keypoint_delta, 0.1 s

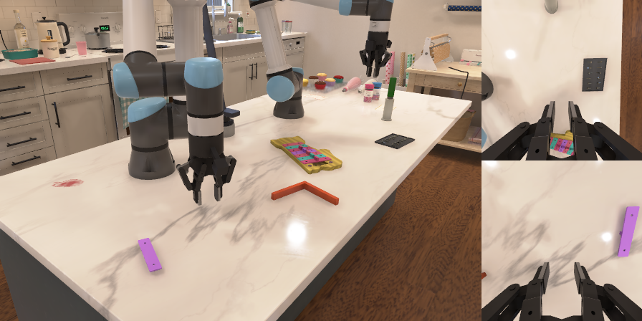R -72 407 758, 0 100 0, -91 0 -42, 39. L 530 256 1515, 0 100 -1, 66 -1 -75, 21. Camera 516, 0 39 92, 100 -1 0

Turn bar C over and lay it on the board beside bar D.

R468502457500500501500500500 L500500500500500500500500500
